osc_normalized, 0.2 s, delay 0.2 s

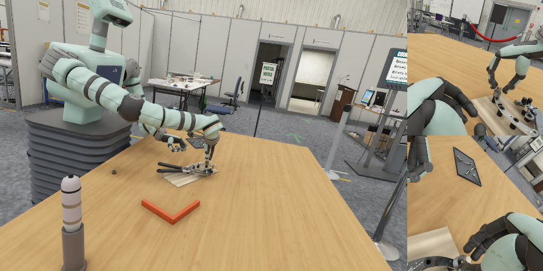R 613 -16 51, -1 1 -100, 8 100 0, 13, tips 13 27 104, 20 52 105, 5 52 105. L 487 -16 53, 61 -61 -50, -70 -71 0, 5, tips 15 -27 90, 15 -52 91, 5 -37 62. Base. Camera 739 -944 449, -16 94 -30, 97 21 14

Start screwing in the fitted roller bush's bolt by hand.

[0.000, 0.000, 0.000, 0.000, 0.000, 0.000, 0.88, -0.001, 0.032, 0.000, 0.000, -0.021, -0.001, 0.000, -0.022, -0.001, 0.000, 0.000, 0.000, 0.000, 0.000, 0.000, 0.88, 0.000, 0.000, 0.000, 0.000, 0.000, 0.000, 0.000, 0.000, 0.000, 0.000, 0.000, 0.000]
